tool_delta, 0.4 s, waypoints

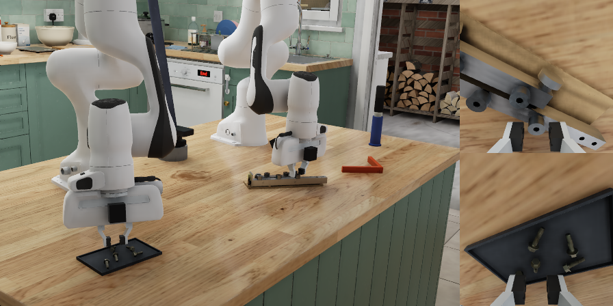R -219 493 1085, 6 98 -17, 94 0 34, 20. L 215 489 1588, -1 100 0, 74 0 68, 24. Camera 1295, 1 27 96, 100 -3 0

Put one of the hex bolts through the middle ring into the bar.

R503500525
